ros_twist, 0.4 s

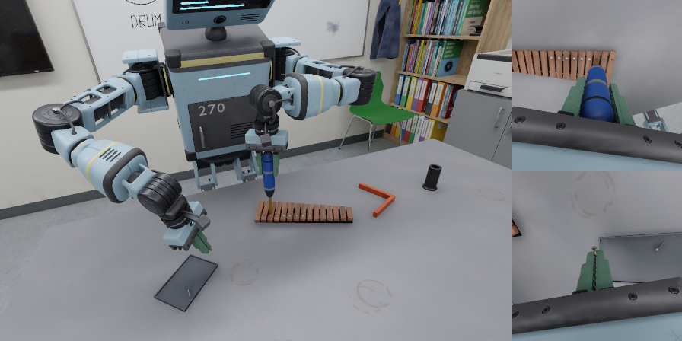R 514 -180 73, -5 33 -94, 78 -58 -24, 2. L 408 44 195, 0 0 -100, -57 -82 0, 34. Base. Camera 1058 -186 585, -84 25 -49, 32 95 -7

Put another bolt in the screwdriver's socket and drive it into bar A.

right_twist: {linear: {x: -0.149, y: 0.180, z: 0.013}, angular: {x: 0.78, y: -0.37, z: 0.91}}
right_gripper: {position: 0.000}
left_twist: {linear: {x: -0.001, y: 0.002, z: -0.003}, angular: {x: 0.00, y: 0.00, z: 0.00}}
left_gripper: {position: 0.020}
cmd_vel: {linear: {x: 0.000, y: 0.000}, angular: {z: 0.000}}
